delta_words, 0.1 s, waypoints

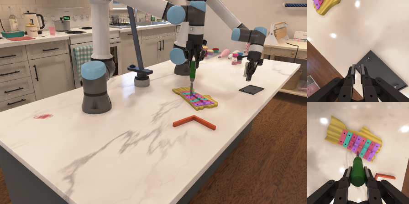R 209 300 1206, 0 100 0, 74 0 -67, 29. L 579 422 1376, -22 91 -35, 7 38 92, 12. Camera 516, 0 39 92, 100 -1 0

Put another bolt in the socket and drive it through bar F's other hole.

R up 1 tipaway 0 close 29 L right 10 down 1 away 8 tipaway 2 cw 6 tipright 6
